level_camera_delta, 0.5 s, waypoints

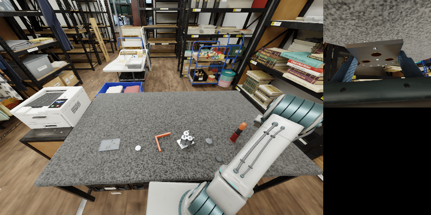R 719 598 503, 49 74 46, -68 0 73, 75. Base. Camera 765, 0 66 75, 100 0 0

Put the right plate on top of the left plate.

R370406491500509500490 B500500500
